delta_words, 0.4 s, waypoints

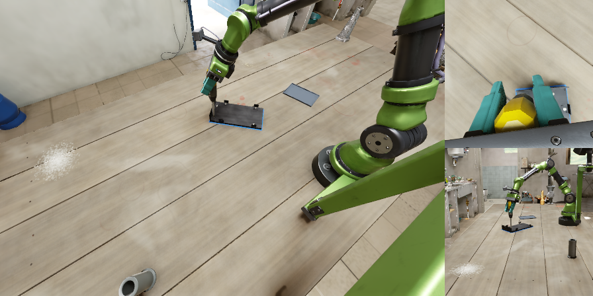R -55 367 476, -47 88 6, 12 0 99, 36. Camera 531, 0 85 52, 100 0 0

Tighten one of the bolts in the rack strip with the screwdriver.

R down 6 near 1 close 10
